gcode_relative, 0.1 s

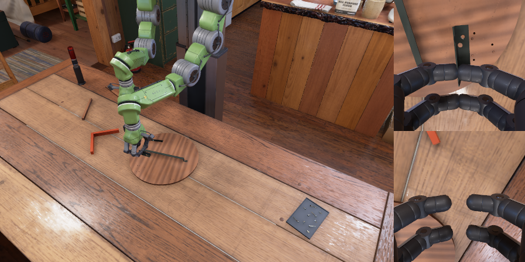R 416 -42 882, -2 -2 -100, -90 -43 3, 14, tips 18 -15 130, 18 15 130, -18 15 130, -18 -15 130. L 571 135 834, -1 -2 -100, 99 12 -1, 0, tips 18 4 129, 18 -8 130, -18 -6 131, -18 6 131. Base. Camera 1112 807 1710, -61 -42 -68, -56 83 0

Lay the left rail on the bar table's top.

T2 G91 G1 X1.6 Y-1.6 Z-10.7 A-0.2 B1.0 C-0.7 S0.5
